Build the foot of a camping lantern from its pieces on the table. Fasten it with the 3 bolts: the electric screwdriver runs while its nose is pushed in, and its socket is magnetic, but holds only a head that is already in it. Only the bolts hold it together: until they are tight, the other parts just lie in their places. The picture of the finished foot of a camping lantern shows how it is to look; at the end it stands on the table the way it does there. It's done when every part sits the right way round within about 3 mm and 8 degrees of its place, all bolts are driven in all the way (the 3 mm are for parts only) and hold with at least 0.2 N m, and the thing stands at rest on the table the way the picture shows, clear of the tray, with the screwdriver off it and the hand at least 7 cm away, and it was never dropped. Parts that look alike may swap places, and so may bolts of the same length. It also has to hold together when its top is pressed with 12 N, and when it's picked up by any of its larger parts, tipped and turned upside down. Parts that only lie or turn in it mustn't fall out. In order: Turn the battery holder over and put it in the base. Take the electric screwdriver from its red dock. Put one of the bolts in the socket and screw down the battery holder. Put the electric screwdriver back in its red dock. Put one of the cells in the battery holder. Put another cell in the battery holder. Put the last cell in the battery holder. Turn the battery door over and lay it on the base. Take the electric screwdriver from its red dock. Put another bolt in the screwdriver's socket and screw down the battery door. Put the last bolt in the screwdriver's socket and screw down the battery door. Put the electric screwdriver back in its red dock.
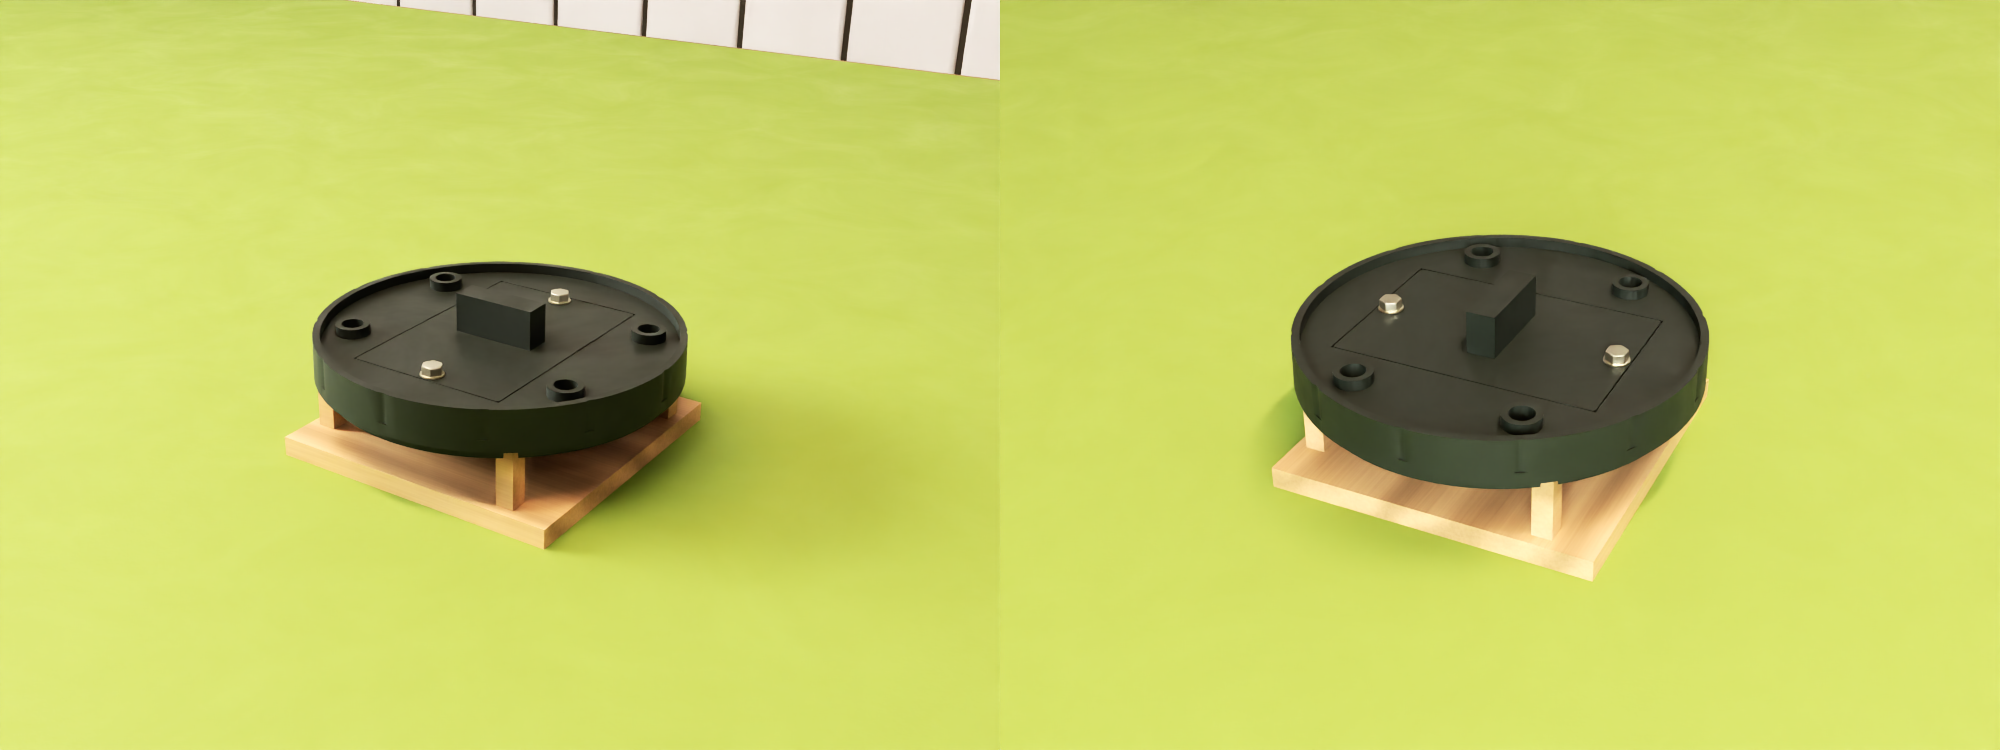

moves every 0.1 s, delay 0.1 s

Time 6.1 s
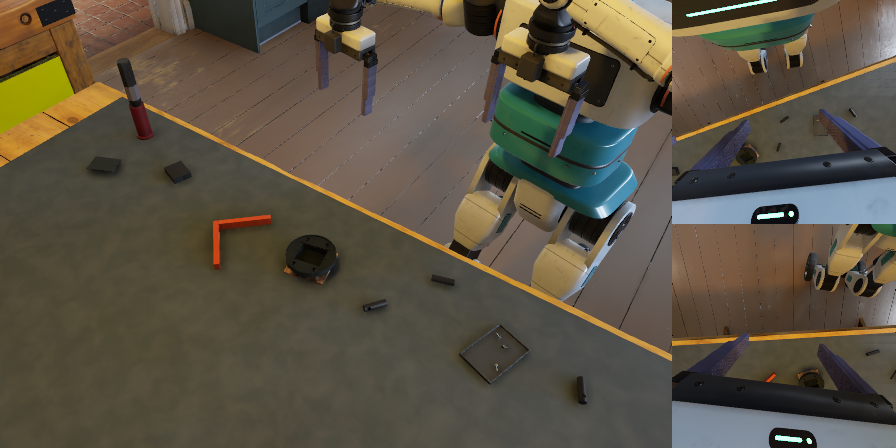C546 R503673511500600500569500427128e513639578 L581651446501600502568501427128e629600391

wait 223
B500500498
R500500503500501500500 L499500501500501500500 B498500492
R500500508500502500500 L496500503500502500500 B496500483
R501500514500503500500 L494500506500503500500 B495500473
R502500518500503500500 L493500508500503500500 B493500463
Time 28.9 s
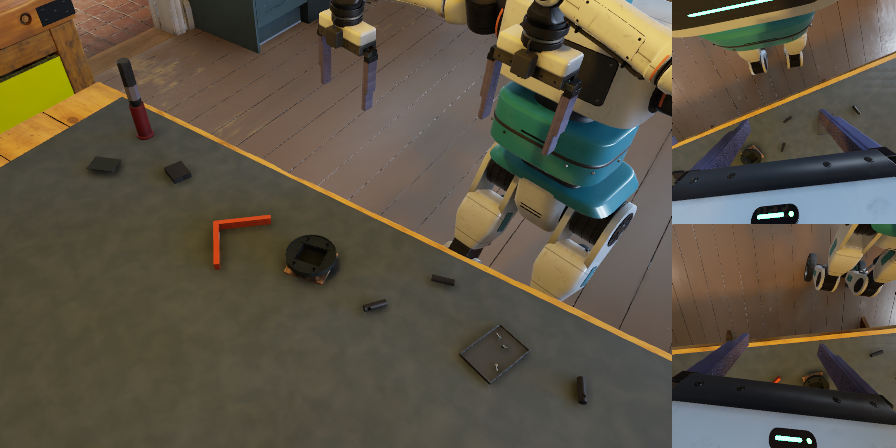C546 R505673522500600500563500422128e520638588 L578651451501600502562501422128e622600393

R502500518500504500500 L492500508500504500500 B491500455
R503500517500504500500 L493499509500504500500 B489501448
R504500516500504500500 L495500508500504500500 B488501441
R505499514500503500500 L495500507500503501500 B487501434
R505500513500503500500 L496500507500503501500 B486501429
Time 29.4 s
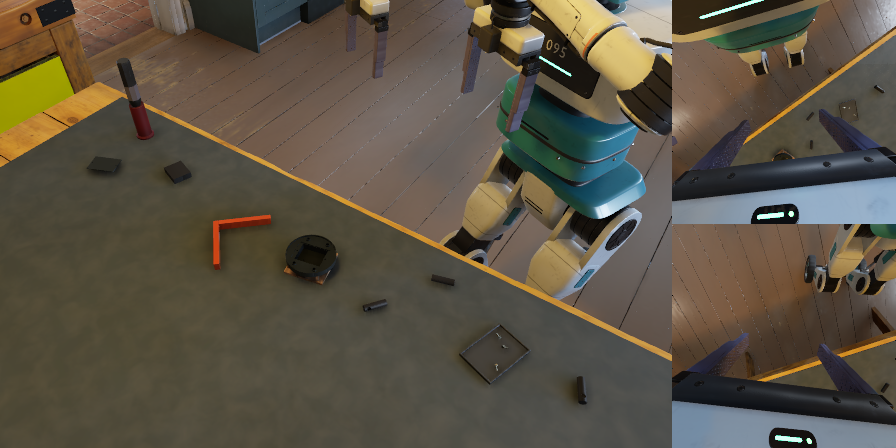C546 R520673560500600500539500408128e555633621 L570651472502600502538501408128e600600405

R505500511500503500500 L497500507500503500500 B485501426
R504500508500502500500 L498500505 B485501424
R503500506 L498500504500501500500 B485501422
R503500504500501500500 B485501421
L500500501 B485501422
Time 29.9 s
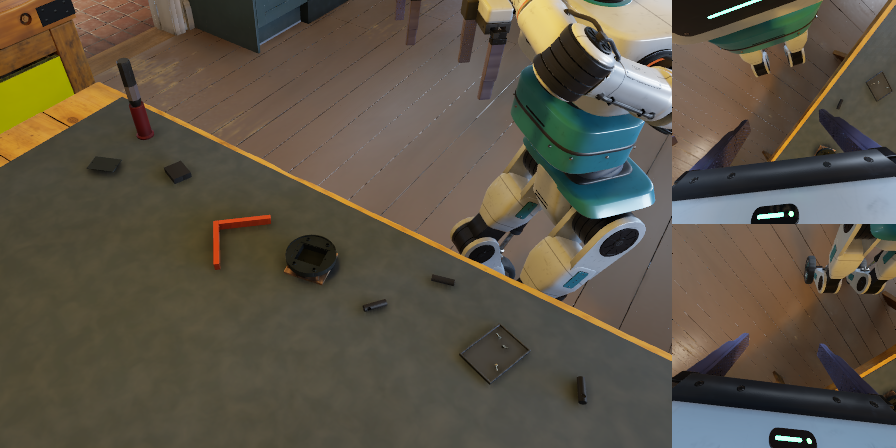C546 R552673599499600500506500400128e607630644 L569651499502600501506501400128e578600426

B485501425
R498500498 L500500498 B485501428
R496500496500499499500 L500500496500499500500 B486501433
R494500495500498499500 L500500495 B488501438
R492500494500498500500 L500500494500498500500 B489501444
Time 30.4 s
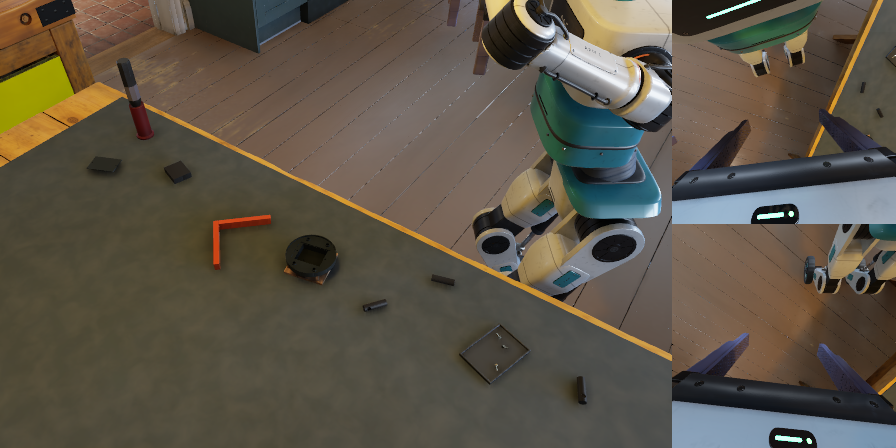C546 R585673620500600499480499402128e649632650 L577651519502600500480501402128e566600446

R490500493500497500500 L499500493500497500500 B491500452
R489499493501497500500 L499500492500497500500 B492500460
R486500493501497500500 L498501491500497500500 B494500469
R485500492500496500500 L498500489500496500500 B496500478
R485500491500496500500 L498500489500496500500 B498500488
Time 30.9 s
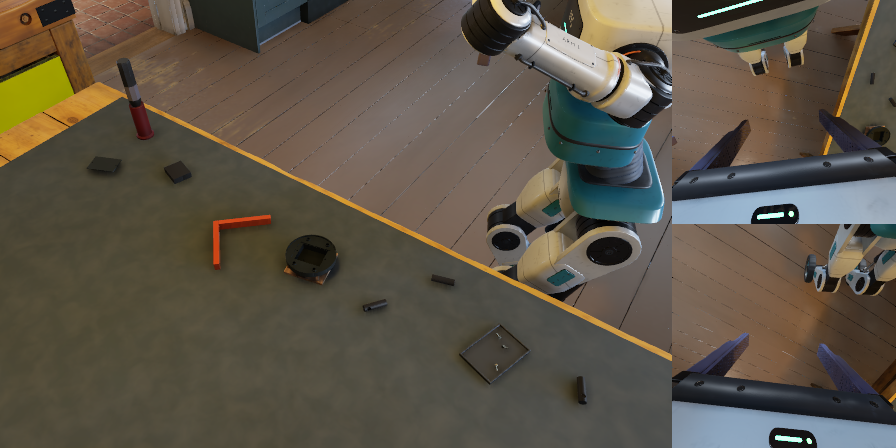C546 R598673624500600500472500404128e662635650 L581651525502600500471501404128e561600454

R484500491500496500500 L498500489500496500500
R486500492500496500500 L499500490500497500500 B506500499
R490500494 L499500493500497500500 B515500498
B524500497
B531500496
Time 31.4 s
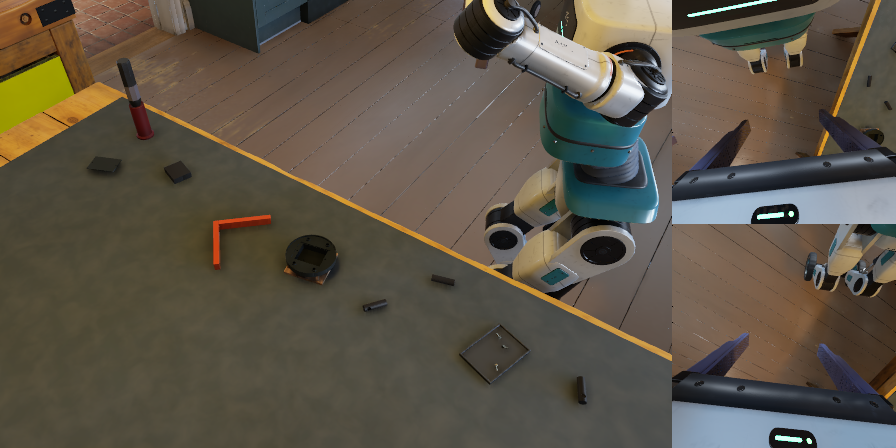C546 R588673623499600500476500403128e650639651 L575651522502600500476501403128e555601452

B538500495
R501500501 L500500501500501500500 B545500494
R501501501 B552500493
R501501501 L499501502 B557499492
B561499492
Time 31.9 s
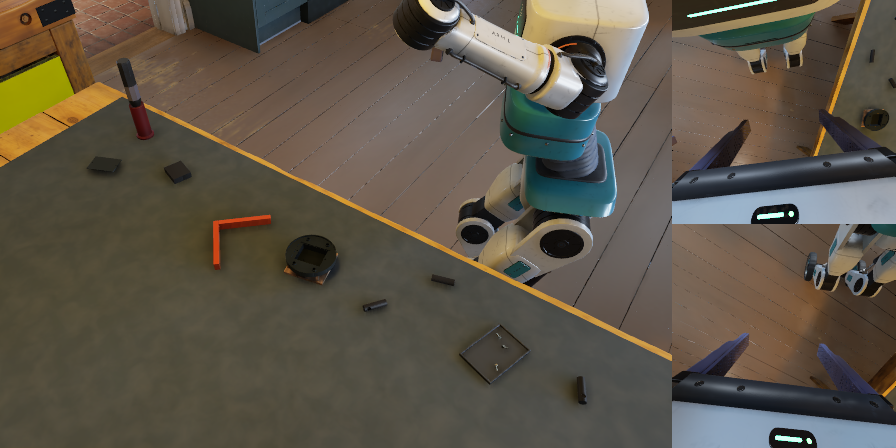C546 R566673631499600500474500404128e629639658 L550651531502600500473501404128e528601462

R501500501 L500500501 B564499492
B567500492
B568500491
B568500491
R501500500500501500500 B568499491
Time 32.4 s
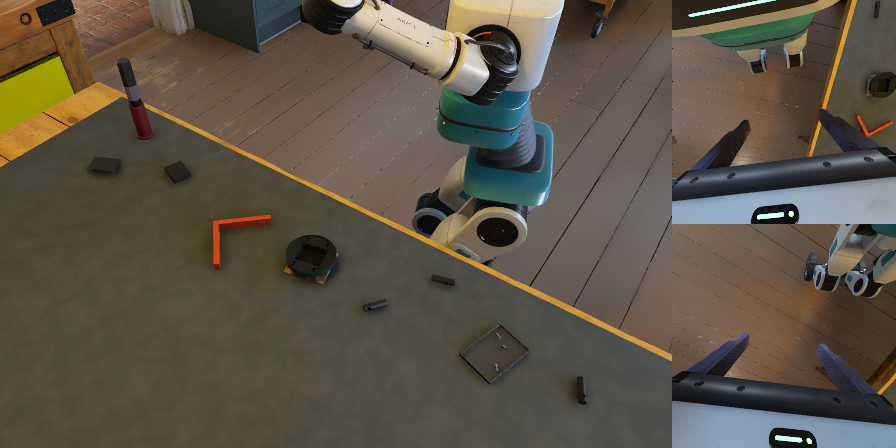C546 R534673644499600500471500404128e598639668 L515651544502600500470501405128e490601476

B566499492
B563499492
R499500500 B559500492
B554500493
L500500499 B548500494
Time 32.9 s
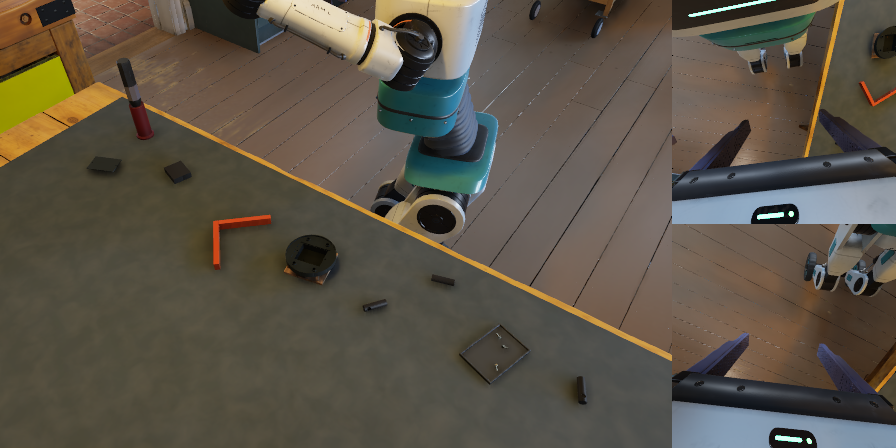C546 R507673655499600500467499406128e574639676 L485651556502600500467501406128e462601487

R500500499500499500500 B542500494
B535500495
R499499499 B527500497
R499499499 L501500499 B519500498
R499499499 L501499498500499500500 B511500498
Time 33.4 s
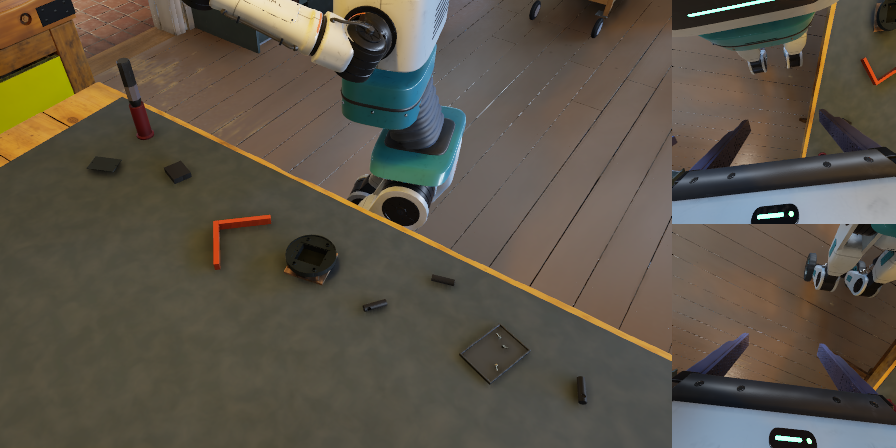C546 R489673662500600500466499406128e553639684 L466651564502600500465501406128e438601497

R499500499500499500500 B503500500
R497500499 L500500498500499500500e501497496 B500500506
R494500497500498500500e493498500 L500500495500498500500 B500500514
R489500495500497500500 L498500493500498500500 B501500522
R486500493500497500500e485499500 L497500491500497500500 B501500530
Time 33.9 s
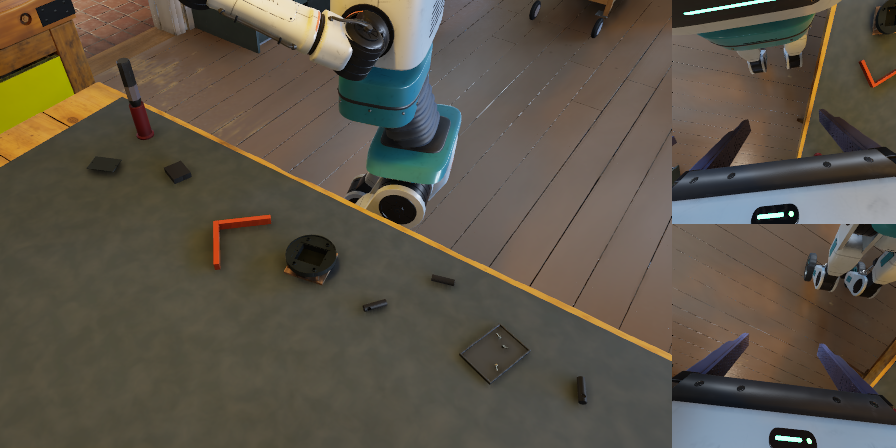C546 R481673659500600499473499404128e543639685 L464651559502600500472501404128e439599491

R487500492500497500500 L498500491500496500500 B501500537
R488499492501497500500 L499499491500497500500 B501500544
R489500492500497500500e487499498 L500500492500497500500 B502500550
R489500492500497501500 L500500492500497500500 B502500556
R490500492500497501500 L500500492500497500500 B501500562
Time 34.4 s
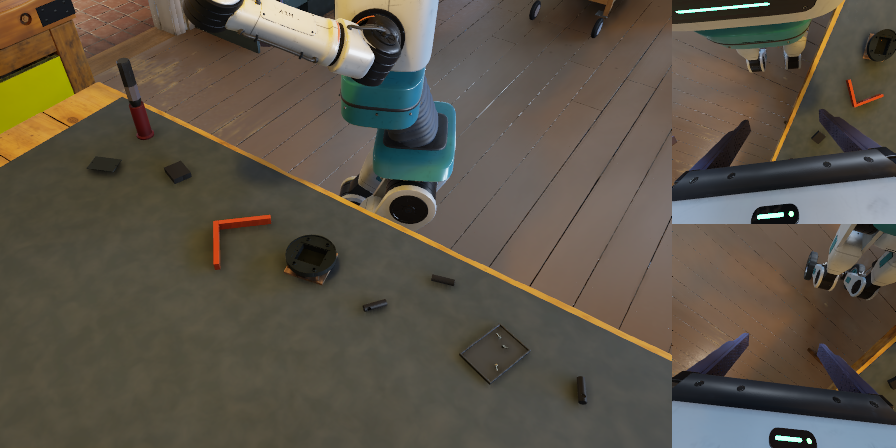C546 R455673642500600499496499400128e510639681 L462651541502600501496501400128e451600469

R491500492500497500500 L501500492500497500500 B501500567
R493500492500498500500 L502500493 B502500571
R494500493500498500500e493497496 L501500495500498500500 B502500575
R495500494500498500500 L501500496 B502500577
R497500494 L502500496500499500500 B502500579
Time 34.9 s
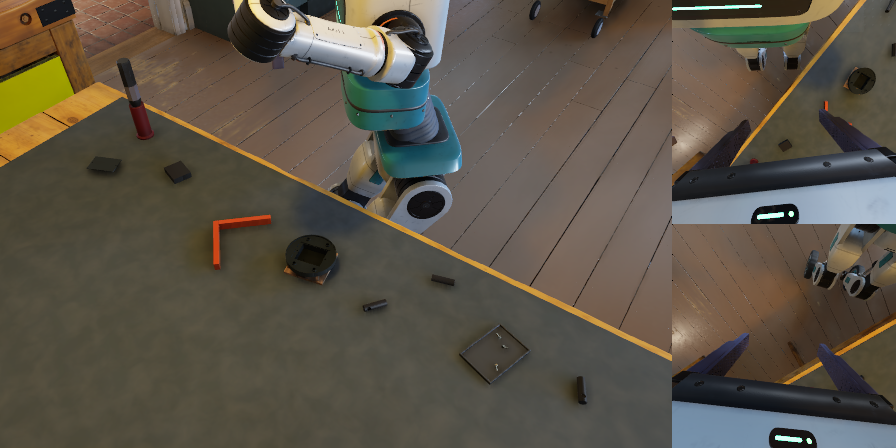C546 R427673610501600499528499404128e468639664 L467650517502600502528501404128e477600444

R498500495500499501500 L501500497500499500500 B502500580
R498500497 L501500498500499500500 B502500581
L501500499 B502500580
B502500579
R501500501 B502500577
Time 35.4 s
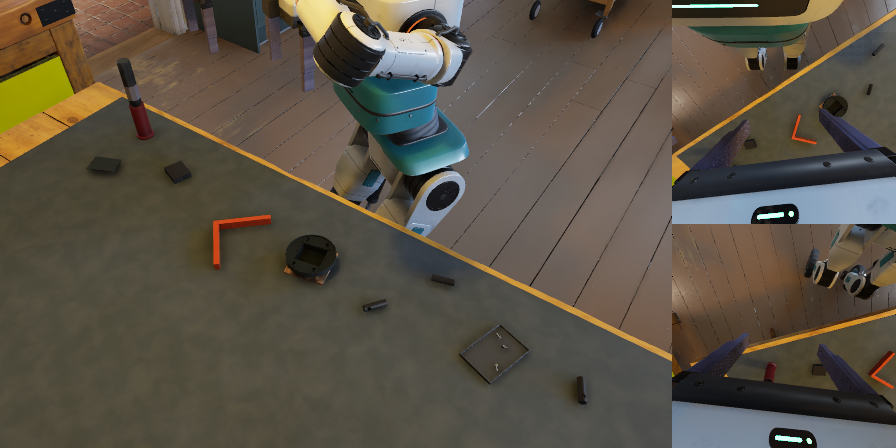C546 R411673572500600500557500418128e433639636 L479651496501600502557501418128e511600430

R501499503 L499500501 B502500574
R501499505500501500500 L498500502500501500500 B502500570
R501500506500502500500 L497500503500502500500 B501500566
R500501507 L497500503500502500500 B501501561
R500500509500502500500 L496500504500502500500 B501501556
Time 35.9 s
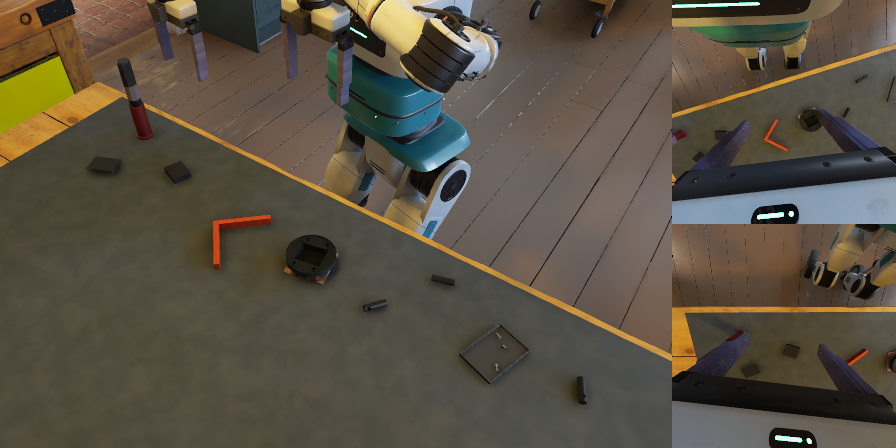C546 R408673542500600500574500433128e416639612 L491651483500600502574501433128e535600427

R500500510500502500500 L495500504500502500500 B502500549
R499500512500502500500 L494500504500503500500 B501499543
R497500513500503500500 L493500504500503500500 B501500536
R498500513500503500500e503502513 L493499504500503500500 B501500528
R499500514500503500500 L493500504500503500500 B501500520
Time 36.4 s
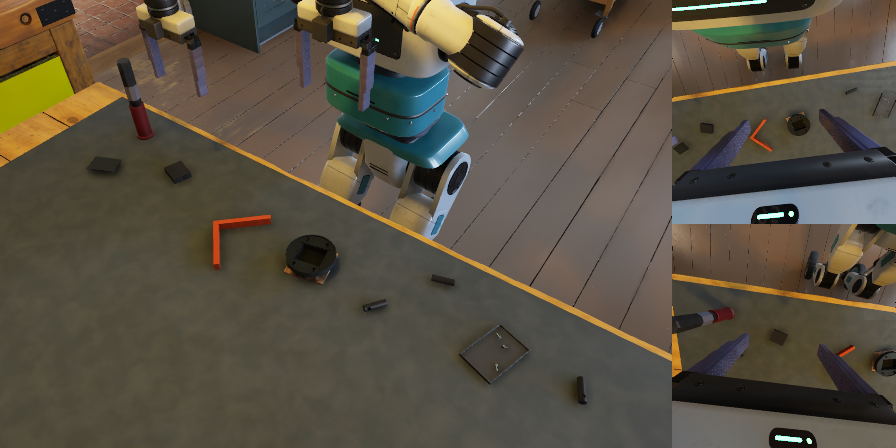C546 R409673526500600500582500443128e406638594 L499651478500600503582501442128e554601430

R498500515500504500500 L492500505500503500500 B500500513
R497499515500504500500e505501515 L492499505499503500500e492495504
R498500514500503500500 L493500504500503500500
R498501512500502500500 L493500503500503500500
R499500507 L496500502
